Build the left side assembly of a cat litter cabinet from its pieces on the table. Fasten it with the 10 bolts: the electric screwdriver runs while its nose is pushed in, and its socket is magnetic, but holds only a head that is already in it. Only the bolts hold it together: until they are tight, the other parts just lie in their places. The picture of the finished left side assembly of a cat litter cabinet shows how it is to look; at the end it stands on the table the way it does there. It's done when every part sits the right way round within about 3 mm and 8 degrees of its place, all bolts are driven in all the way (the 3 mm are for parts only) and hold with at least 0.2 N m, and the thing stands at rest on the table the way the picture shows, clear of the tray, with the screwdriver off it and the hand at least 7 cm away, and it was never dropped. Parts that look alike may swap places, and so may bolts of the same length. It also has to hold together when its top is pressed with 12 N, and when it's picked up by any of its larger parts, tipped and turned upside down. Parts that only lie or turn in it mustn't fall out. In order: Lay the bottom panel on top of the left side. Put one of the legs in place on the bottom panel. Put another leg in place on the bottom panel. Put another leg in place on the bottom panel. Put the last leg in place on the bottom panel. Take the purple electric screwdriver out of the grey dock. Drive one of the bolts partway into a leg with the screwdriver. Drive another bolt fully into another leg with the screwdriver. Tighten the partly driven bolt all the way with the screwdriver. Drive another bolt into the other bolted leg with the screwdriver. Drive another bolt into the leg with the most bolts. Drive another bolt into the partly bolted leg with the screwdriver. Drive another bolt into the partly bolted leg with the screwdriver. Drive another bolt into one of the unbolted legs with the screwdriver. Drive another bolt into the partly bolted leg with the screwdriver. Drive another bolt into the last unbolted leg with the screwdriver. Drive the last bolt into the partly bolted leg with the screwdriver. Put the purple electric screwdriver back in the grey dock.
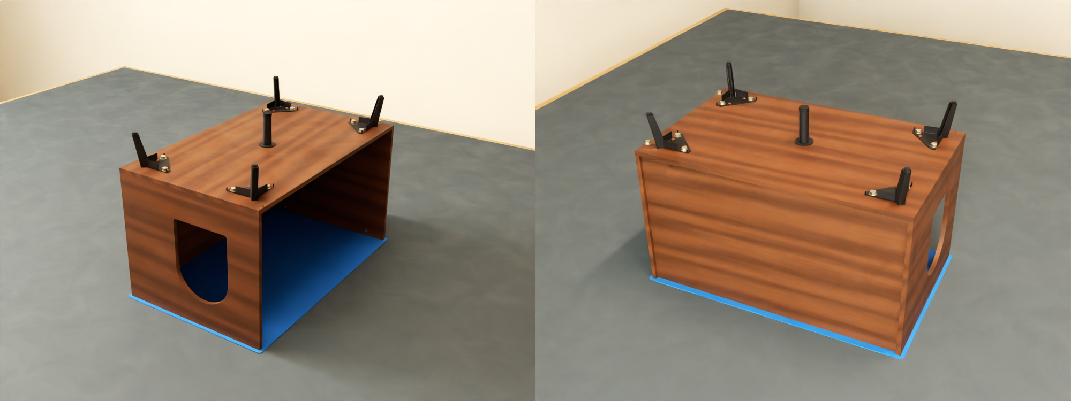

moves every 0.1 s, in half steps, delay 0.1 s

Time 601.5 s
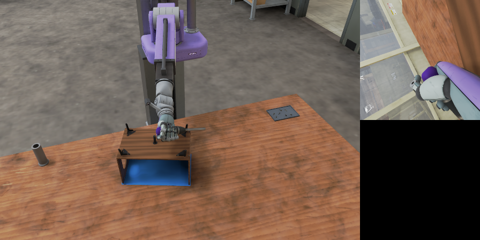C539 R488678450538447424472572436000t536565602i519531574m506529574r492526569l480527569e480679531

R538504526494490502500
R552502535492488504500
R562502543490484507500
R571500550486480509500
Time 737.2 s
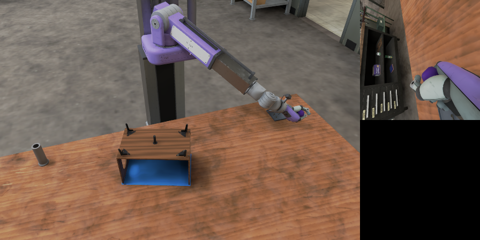C539 R655733547588506548529572437000t536565602i519531574m505529574r492526569l480527569e583702558

hold
hold
hold
Rm501499499
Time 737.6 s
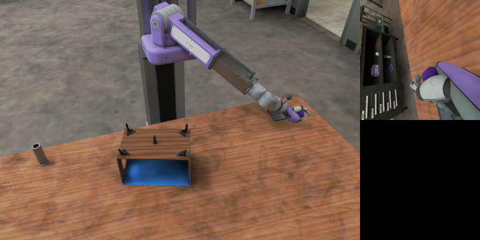C539 R655733547588506547528573437000t536565602i519531574m505529574r492526569l480527569e583702558

hold
hold
Rt498504497
Rm500500498l502500484
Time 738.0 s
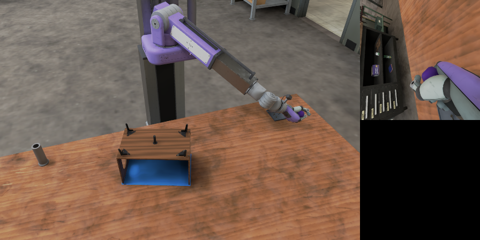C539 R655733547588506547528573437000t536565602i519531574m506528574r492526569l480527569e583702558

hold
Rm499500498
hold
Rl503500484
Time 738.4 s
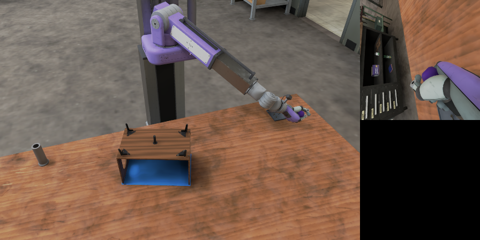C539 R655733547588506547528573438000t536566601i519531574m505529574r492526569l480527569e583702558

Rt498503499
hold
hold
hold
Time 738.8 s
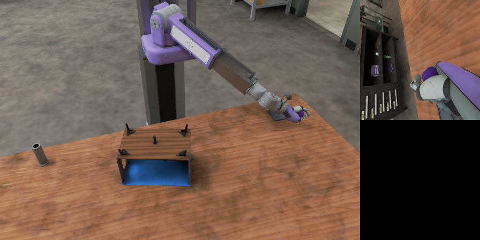C539 R655733547588506547528573438000t536565602i519531574m505529574r492526569l480527569e583702558

Rm500501499
hold
hold
Rl503500483
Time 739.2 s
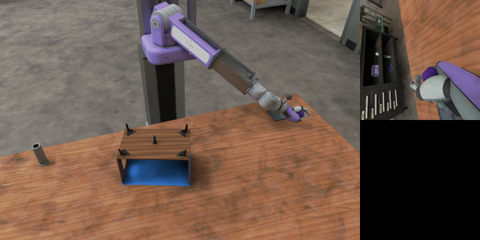C539 R655733547588506547528573438000t536565602i519531574m505529574r492526569l480527569e583702558

hold
hold
hold
hold
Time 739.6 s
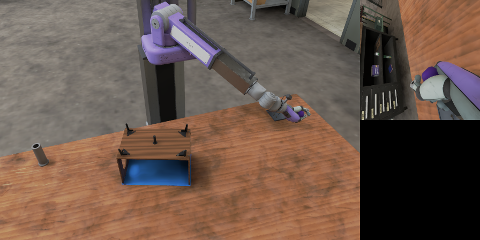C539 R655733547588506547528573438000t536565602i519531574m505529574r492526569l480527569e583702558

Rm501500499
hold
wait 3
Rm500499499
hold
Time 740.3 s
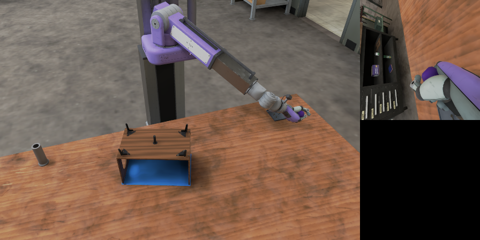C539 R655733547588506547528573438000t536565602i519531574m506529574r492526569l480527569e583702558

R496494502500500498500
R494484504499496490500m499500498
R492474506499492480500
R492474506505488476500
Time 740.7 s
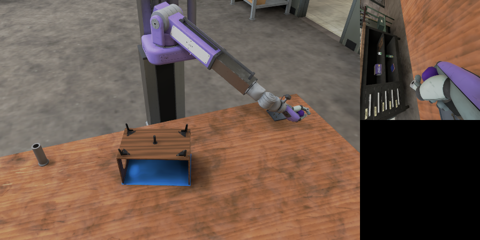C539 R655730548587500550535571438000t536565602i519531574m505529574r492526569l480527569e582703558

R492482506511486477500
R494488504515484477500
R494488504515484477500
R494488504515484477500
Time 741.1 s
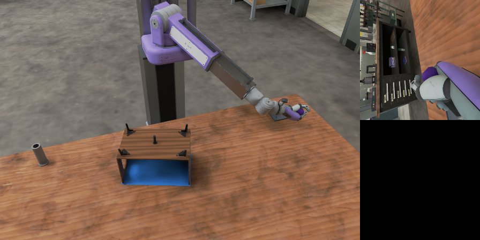C539 R654727549580481557552569449000t536565602i519531574m505529574r492526569l480527569e580709553

R492488504515484479500
R492488504515484479500l503500484
R492486506515482477500
R492486504515482477500m501501499
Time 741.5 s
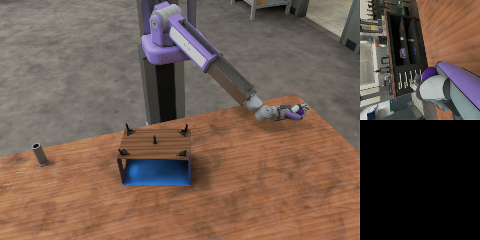C539 R652724551569463562567565464000t536565602i519531573m505529574r492526569l480527569e581715548

R490488503515482477500
R488488501517484477500
R490488499515486479500
R492492500509490487500m500500499
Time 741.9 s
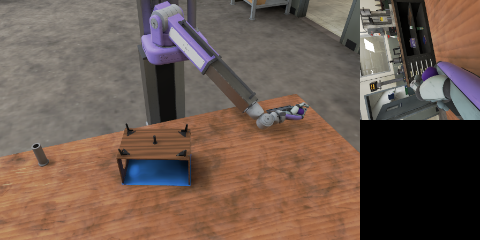C539 R650721551555446564580556479000t536565602i519531573m506529574r492526569l480527569e583723543

hold
R496496504500498498500t498503499
R496498504
hold
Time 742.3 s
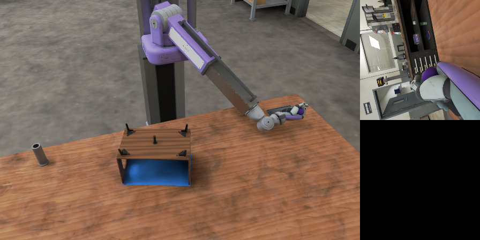C539 R649721551552443564582555482000t536565602i519531573m506529574r492526569l480527569e583724542

R496502502500500502500
R498506500502500504500
R500508496504502506500
R502512494506500508500
R502512494508500508500i500499491m499500499r499503484
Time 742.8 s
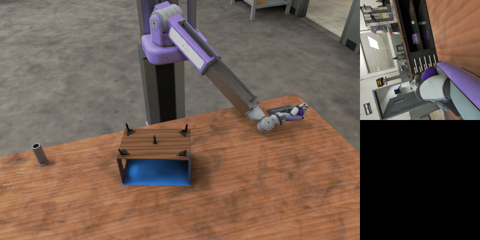C539 R650722550553443562580557483000t536565602i519531573m506529574r492526569l480527569e583725542

hold
R498500502
Rt497504498m500499499
Rl502500484
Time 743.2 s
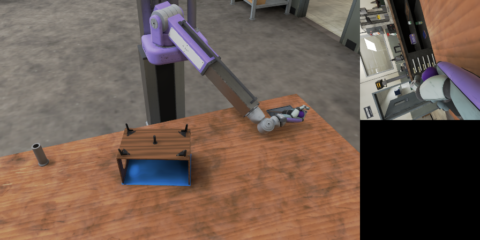C539 R651724549555442561579559485000t536565602i519531573m505529574r491526569l480527569e584726541

R496498502500500502500
hold
Rt498504497i501499491
Rl503500484
hold
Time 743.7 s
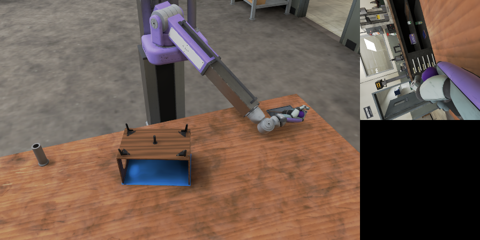C539 R651724549555442561579560485000t536565602i519531573m505528574r491526569l480527569e584726541

Rm501500498
hold
hold
R496496504496500502500
R496490508486504503500m500501499r500503483
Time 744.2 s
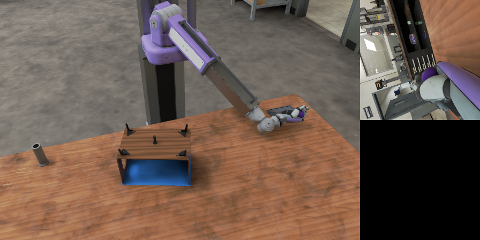C539 R651724549555443561579560485000t536566601i519531573m506528574r491526569l480527569e584725541

R496484508476510505500i502499491
R498492506473516514500
R504502502475520523500
R508508500477520527500t499503499
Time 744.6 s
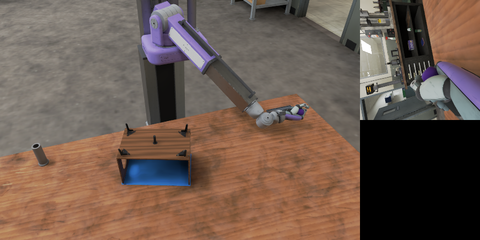C539 R651723550565458563571563468000t536566601i519531573m506529574r492526569l480527569e581717546

R508510500477520527500
R506510500477520527500
R504508498477520527500
R504508496477520527500i501499491
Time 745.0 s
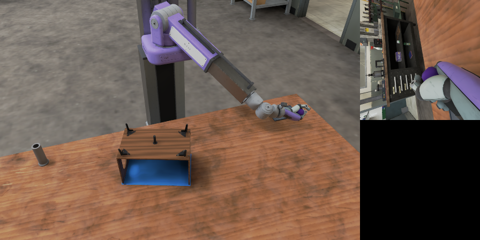C539 R654727550579482558552569450000t537565602i519531573m506529574r492526569l480527569e580709552

R504508496477520525500
R502508496477520525500m499500498
R500508494477522525500t498503498
R500510492479522525500i500499491r500503484
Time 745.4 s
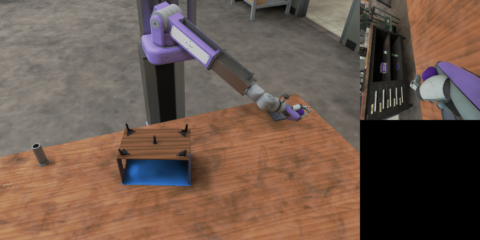C539 R655730548588505547531568434000t537565602i519531573m505529574r492526569l480527569e582701560

R500508492481520523500m500499498
R500502496489512515500
R498498502
hold
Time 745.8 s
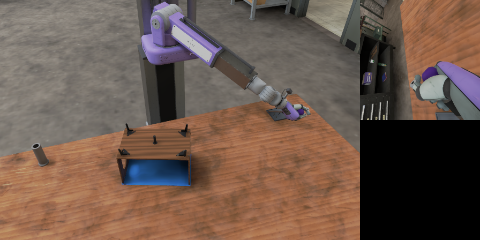C539 R655733546590519538518565426000t536565602i519531573m505529574r492526569l480527569e584698564

R496498504
R496500504l503500483
R498502504500502502500
R500506502502502504500m501500499
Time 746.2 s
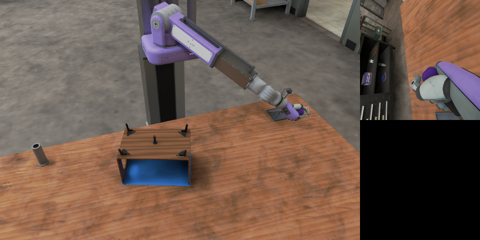C539 R655733547590520538517565426000t536565602i519531573m505529574r492526569l480527569e584698564

R502510502504500504500
R502514500508500506500
R500514498508502506500
R498506498506502502500
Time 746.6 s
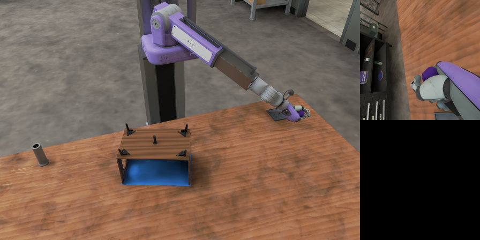C539 R656736546589522540515569429000t536565602i519531573m506529574r492526569l480527569e586698562

Rm500500499
Ri501499491
R496498504500502500500l503500484
hold
hold
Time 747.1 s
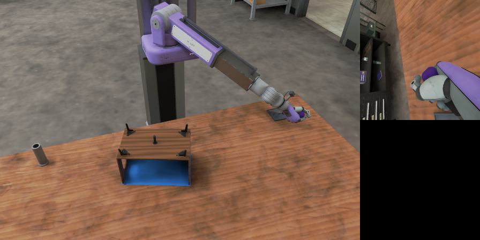C539 R656736546589521540515570430000t536565602i519531573m505529574r492526569l480527569e586699562

Rm499500499
hold
hold
hold
Rt498504498
Rr499503484
hold
hold
Rm501500499
Rt497503498
hold
Rr500503484
hold
Rt498503499
hold
Rm500501498
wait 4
Rm500500499
hold
hold
Rm499499498
hold
hold
R496496502
R498494500
R498492500
R498488500500502500500m501500499
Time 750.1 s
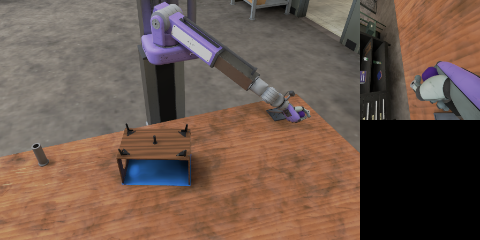C539 R656735546589521540515570430000t536565602i519531573m505529574r492526569l480527569e586698562

R494476502496502496500
R492464504490502493500t499504498
R490458507487500491500
R492460506488500493500
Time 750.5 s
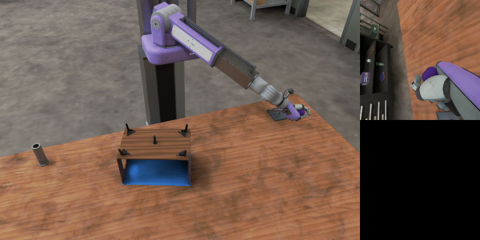C539 R656731546590520538516567427000t536565602i519531573m506529574r492526569l480527569e585696563

R494474504
R496488502498500498500
Rl503500485
hold
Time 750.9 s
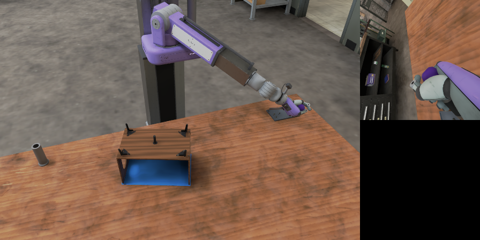C539 R655726547591518538519562424000t537565602i519531573m506529574r492526569l480527569e583694565

hold
Ri501500492
hold
hold
Rt498504498
hold
Rm499500498
Ri501499492
hold
hold
hold
hold
Rm501500499
hold
Rt497504498
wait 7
Ri501498491
hold
Rl502500485
hold
Rt498504497m499500498
hold
hold
Rl503501485
hold
hold
Rm501500499
Rt498503499
hold
hold
hold
hold
Rl503500484
hold
hold
Ri501499491
hold
hold
hold
Rm500499498
hold
Rt499503498
hold
hold
